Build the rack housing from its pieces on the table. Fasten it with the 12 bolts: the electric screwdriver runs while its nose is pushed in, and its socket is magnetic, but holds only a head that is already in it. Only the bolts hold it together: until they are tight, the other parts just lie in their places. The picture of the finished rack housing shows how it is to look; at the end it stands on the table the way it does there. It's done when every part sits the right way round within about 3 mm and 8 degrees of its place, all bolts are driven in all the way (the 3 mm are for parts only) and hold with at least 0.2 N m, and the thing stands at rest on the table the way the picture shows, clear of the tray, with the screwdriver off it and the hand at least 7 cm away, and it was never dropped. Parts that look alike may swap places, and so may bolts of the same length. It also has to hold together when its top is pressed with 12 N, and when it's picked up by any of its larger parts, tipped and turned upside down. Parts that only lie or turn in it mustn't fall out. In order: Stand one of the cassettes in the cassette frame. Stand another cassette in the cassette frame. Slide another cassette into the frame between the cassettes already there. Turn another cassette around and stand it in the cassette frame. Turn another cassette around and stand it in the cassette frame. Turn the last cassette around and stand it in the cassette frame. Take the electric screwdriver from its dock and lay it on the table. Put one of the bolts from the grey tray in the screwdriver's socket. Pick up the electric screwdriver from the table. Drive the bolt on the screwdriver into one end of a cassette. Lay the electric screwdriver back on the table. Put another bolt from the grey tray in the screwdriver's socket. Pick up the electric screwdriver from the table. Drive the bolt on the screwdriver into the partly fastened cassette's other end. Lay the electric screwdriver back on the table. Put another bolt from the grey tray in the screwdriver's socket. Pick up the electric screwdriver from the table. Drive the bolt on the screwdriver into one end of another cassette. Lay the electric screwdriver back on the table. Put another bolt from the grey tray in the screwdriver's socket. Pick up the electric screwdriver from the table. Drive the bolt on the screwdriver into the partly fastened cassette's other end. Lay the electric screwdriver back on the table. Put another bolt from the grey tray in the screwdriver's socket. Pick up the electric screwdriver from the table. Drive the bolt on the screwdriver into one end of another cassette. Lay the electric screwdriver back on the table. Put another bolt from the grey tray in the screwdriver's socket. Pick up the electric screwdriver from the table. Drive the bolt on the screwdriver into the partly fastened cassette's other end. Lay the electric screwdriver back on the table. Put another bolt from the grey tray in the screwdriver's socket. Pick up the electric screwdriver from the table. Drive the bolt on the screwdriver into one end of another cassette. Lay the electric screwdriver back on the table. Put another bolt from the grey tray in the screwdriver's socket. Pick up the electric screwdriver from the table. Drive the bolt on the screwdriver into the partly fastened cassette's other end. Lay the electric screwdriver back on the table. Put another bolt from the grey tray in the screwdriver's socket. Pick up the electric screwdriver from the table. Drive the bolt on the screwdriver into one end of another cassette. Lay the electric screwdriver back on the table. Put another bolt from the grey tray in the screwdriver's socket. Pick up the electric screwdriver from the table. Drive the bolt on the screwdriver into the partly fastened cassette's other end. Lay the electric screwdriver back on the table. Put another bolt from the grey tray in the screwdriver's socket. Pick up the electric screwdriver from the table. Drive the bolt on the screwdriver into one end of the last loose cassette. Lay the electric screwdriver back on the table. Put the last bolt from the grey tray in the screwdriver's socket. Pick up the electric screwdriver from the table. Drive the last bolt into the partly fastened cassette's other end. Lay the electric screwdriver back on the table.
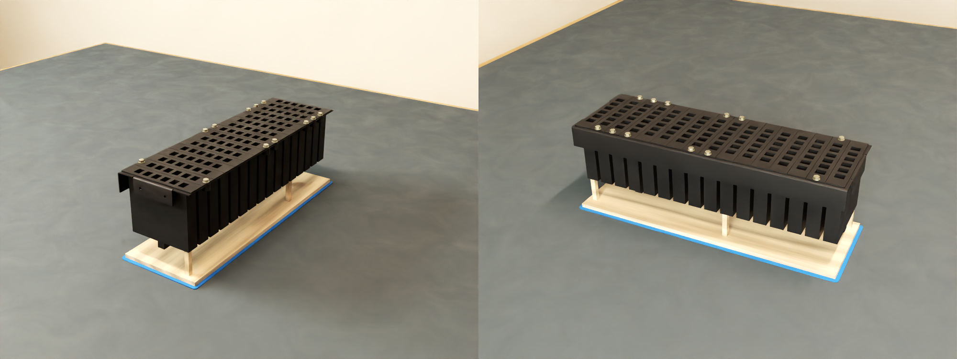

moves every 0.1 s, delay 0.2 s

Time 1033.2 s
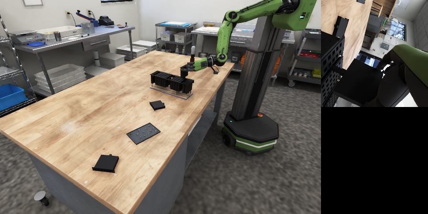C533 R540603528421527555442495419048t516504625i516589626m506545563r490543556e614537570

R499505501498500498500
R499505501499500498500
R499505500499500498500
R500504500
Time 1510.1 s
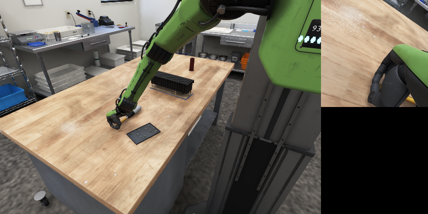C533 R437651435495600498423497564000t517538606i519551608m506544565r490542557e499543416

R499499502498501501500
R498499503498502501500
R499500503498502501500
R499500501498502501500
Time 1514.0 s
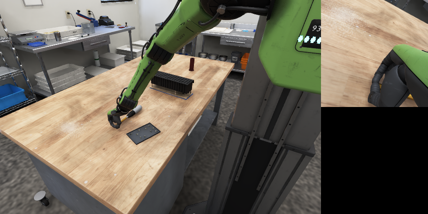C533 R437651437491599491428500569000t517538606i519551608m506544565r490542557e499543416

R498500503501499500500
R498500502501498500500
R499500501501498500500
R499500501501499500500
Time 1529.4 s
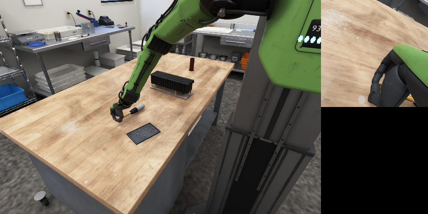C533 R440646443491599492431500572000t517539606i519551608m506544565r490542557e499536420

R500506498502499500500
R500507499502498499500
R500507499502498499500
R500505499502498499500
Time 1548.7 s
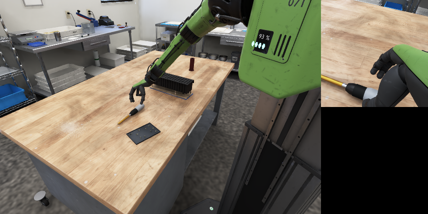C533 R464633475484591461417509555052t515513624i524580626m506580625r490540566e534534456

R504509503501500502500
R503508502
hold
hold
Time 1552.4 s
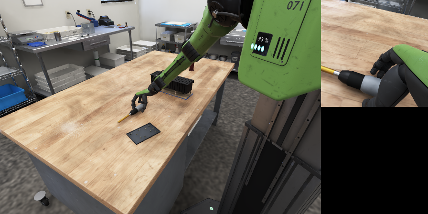C533 R465647477474591469419497558052t515513624i524580626m506580625r490540566e536552447

Rt500505500i500495500m500495500
Rt500504500i500495500m500495500
Rt500504500i500494500m500495500
Ri500494500m500495500
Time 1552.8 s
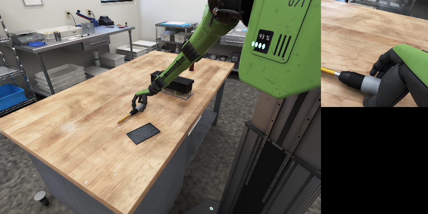C533 R465647476474591469419497558043t515518624i524576626m506575625r490540565e536552446

Rt500503500i500494500m500495500
Rt500503500i500494500m500495500
Rt500504500i500499499m500495500
Rt500501500i500497499m500499500
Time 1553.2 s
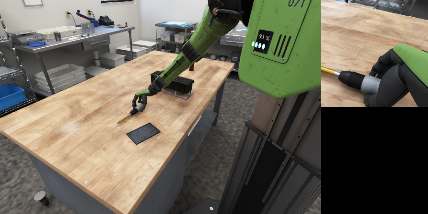C533 R465647477474591469419497558033t515522624i524569626m506569625r490540565e536552446

R500501499t500505499i499495499m500498499r500500499
Rt501509498i499493499m500496498r500500497
Rt501510498
Rt501510498i499493498r500500497
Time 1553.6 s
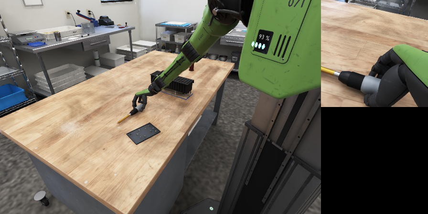C533 R465647477474591469419496558030t515522624i524568626m506567626r490540565e536552446

Rm500496499r500500497
Rt501510498
Rr500501497
hold
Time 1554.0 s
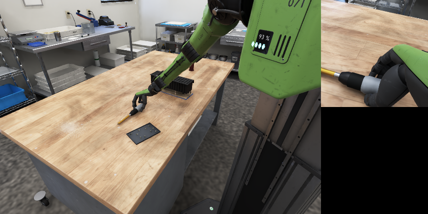C533 R465647476474591469419496558029t515523624i524567625m506566625r490540561e536552446

Rt501516497i499490498m500494498r500501498
Rt502520495i499488497m500492497r500501498
hold
Rm500491497r500501498
hold
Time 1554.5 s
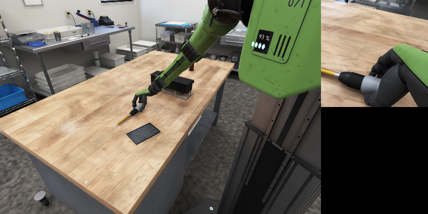C533 R465647476473591469419496558028t515524624i524567626m506566625r490542557e536552446

hold
hold
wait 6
Rt502520495
hold
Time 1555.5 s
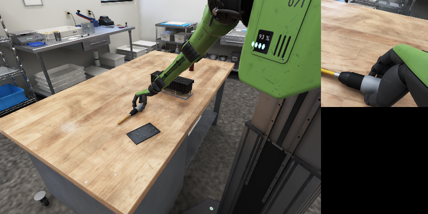C533 R465647476473591469419496558028t515524624i524567626m507566625r490543556e536552446

hold
hold
hold
hold
hold
hold
hold
Rm499492497
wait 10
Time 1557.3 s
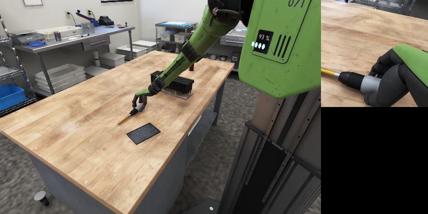C533 R465647476473591469419496558028t515524624i524567626m506566625r490543556e536552446

R500498500
R499490500499499498500
R498480500498498496500
R494469500496496496500
R489464498495494496500
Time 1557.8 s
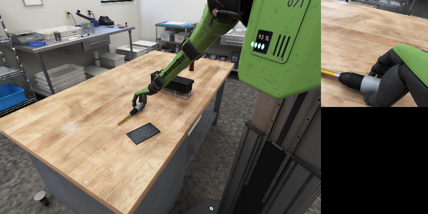C533 R465644476476591468418499558028t515524624i524567626m506566625r490543556e536550447

R480465494495488501500
R473468490496482507500
R472467490497480511500
R476466492498480513500
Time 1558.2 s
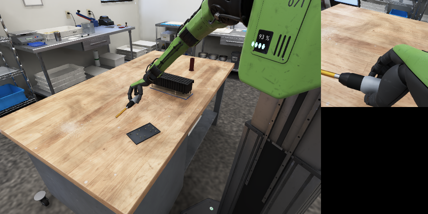C533 R459630474482589459411503546028t515524624i524567626m506566625r490543555e533537455

R480464493499481514500
R483463492499482513500
R486463493499483513500
R489463494500484514500
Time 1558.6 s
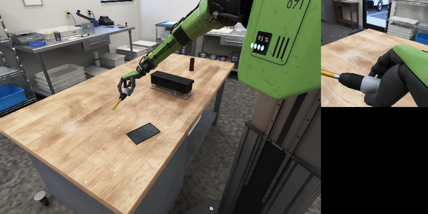C533 R449616471479585452403486518028t515524624i524567626m506566625r490543555e526536454

R492467495500486513500t503521494
R495471496500489510500
R498478497500492507500m500493498
R499485497500495505500
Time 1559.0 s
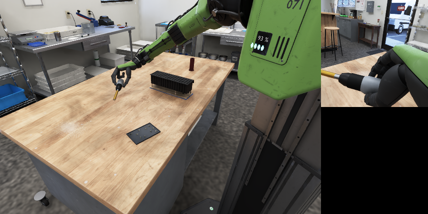C533 R444601469475581447405468496028t515524624i524567626m506566625r490543555e521535453

R500492498499497503500
hold
hold
R501500499
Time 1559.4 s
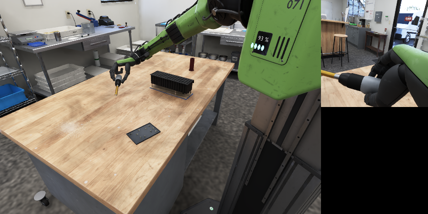C533 R443595468474579445408462489028t515524624i524567626m506566625r490543556e519534453

hold
R500499498 B500500504
R496498494500499500500 B500500514
R489498485500498500500 B500500528
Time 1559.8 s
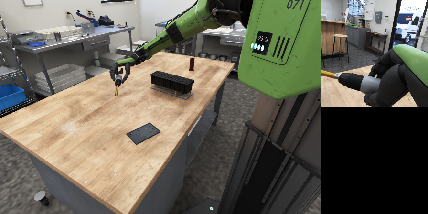C533 R443596468474579445408462489028t515524624i524567626m506566625r490543556e519534453

R483497475501496500500 B500500541
R481496468501496500500t504521494 B500500553
R484495468501496500500 B500500562
R489496472501497501500 B500500569
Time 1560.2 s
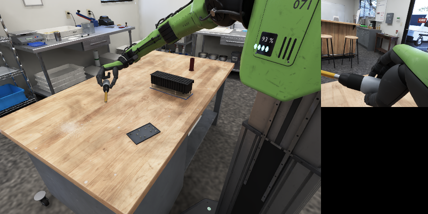C533 R428595447481579442411462477028t515524624i524567626m506566625r490543556e510532449

R494496478500498501500 B500500573
R497496483500498501500 B500500575
R499497489 B500500574
R500498497500500500500 B500500571
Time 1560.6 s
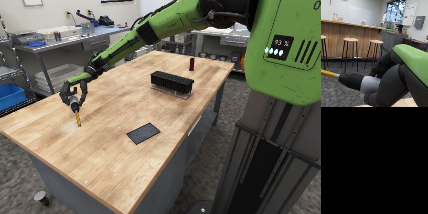C533 R408594402496580440420462454028t515524624i524567626m506566625r490543556e490530433

R501499504 B500500565
R501500512500502500500 B500500556
R501501519500503500500 B500500545
R500502526499503499500 B500500533
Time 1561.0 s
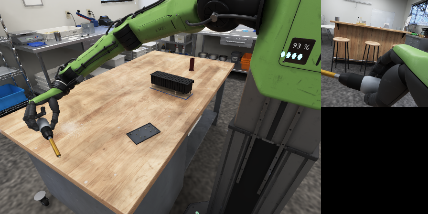C533 R400594365509580440431462438028t516524624i524567626m506566625r490543556e473529412

R499502532499504499500 B500500520
R499502536499504499500 B498500507
R500502535499504499500 B490500500
R501500528500503500500 B477500499
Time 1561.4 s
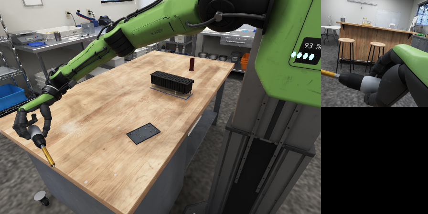C533 R398595361511580440433462436028t516524624i524567626m506566625r490543556e468531401

R503498518500502500500 B463500499
R504497510 B452500499
B444500499
Rt503521494 B441500500
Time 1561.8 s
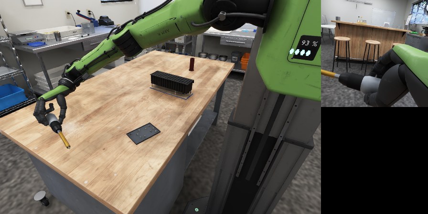C533 R404596381509579440430462439028t516524624i524567626m506566625r490543556e474533409

B441500500
B446500500
B454500500
B466500500
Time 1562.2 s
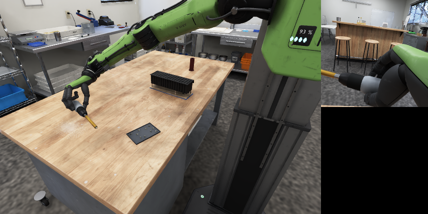C533 R418596403509579440430462440028t516524624i524567626m506566625r490543556e487533430

B480500500
R499500498 B493500498
R499501500 B500500492
R500501509500502500500 B501500482
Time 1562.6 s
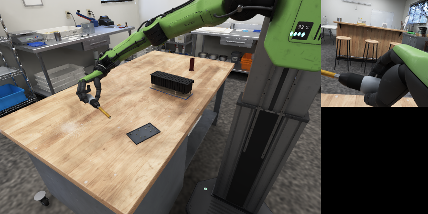C533 R425595415509579440430462440028t516524624i524567626m506566625r490543556e495533444

R503500521499503500500 B500500471
R506499530499504500500 B500500460
R508498531499504499500 B500500451
R509499527500504499500 B500500443
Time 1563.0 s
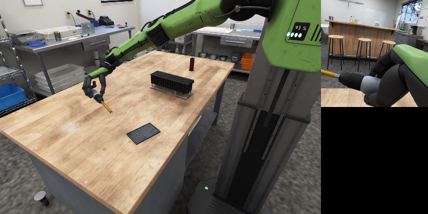C533 R427596431503579439425462447027t516524624i524567626m506566625r490543556e498535449

R509499522500504500500 B500500437
R509499519500503500500 B500500431
R510498517500503500500 B500500426
R511498514500503500500 B500500422
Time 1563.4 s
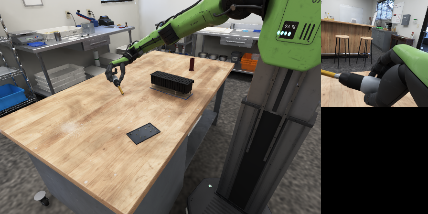C533 R442596472489579440414462466027t516524624i524567626m506566625r490543556e511537465

R509499510t502521494 B500500420
R507499506500502500500 B500500419
R504498502 B500500420
R501498500 B500500423
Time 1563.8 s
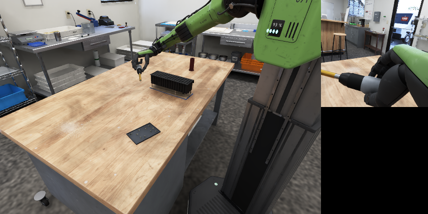C533 R471596512473579446408462491027t515524624i524567626m506566625r490543556e531538483

R497498497500499500500t503521494 B500500427
R493499494500498500500 B500500432
R490499493500498500500 B500500438
R486499492500497500500 B500500447
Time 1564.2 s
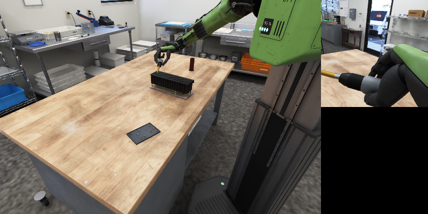C533 R502596539461579453408462512027t515524624i524567626m506566625r490543556e555539498

R483499490500497500500 B500500455
R480499489499496500500 B500500464
R478499488500496500500 B500500474
R475499487500496500500 B500500485
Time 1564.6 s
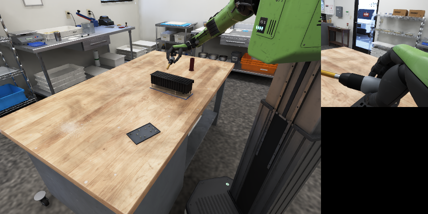C533 R520596550456579457410462522027t515524624i524567626m506566625r490543556e573537505

R474498484500496500500
R476498484500496500500
R482498488
R490498493500499500500
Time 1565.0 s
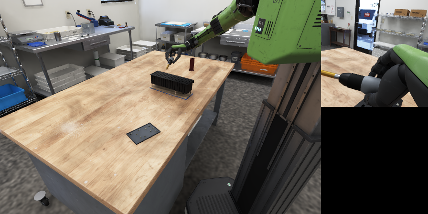C533 R515596547457579456410462519027t515524624i524567626m506566625r490543556e579535507

R497498497
hold
hold
hold
